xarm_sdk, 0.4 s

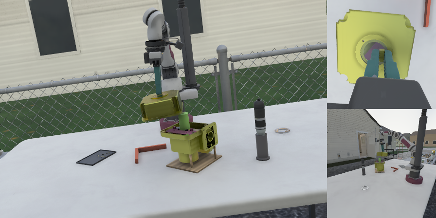R 496 -54 1048, -6 -7 -100, -99 12 5, 8. Camera 1689 -28 1258, -97 -2 -23, 2 99 -14
arm.set_servo_cartesian([495.8, -54.1, 1047.5, 177.1, -4.3, -96.5])
arm.set_gripper_position(81)

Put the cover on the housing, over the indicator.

arm.set_servo_cartesian([489.6, -7.8, 1053.5, 178.0, -7.5, -116.3])
arm.set_gripper_position(1)
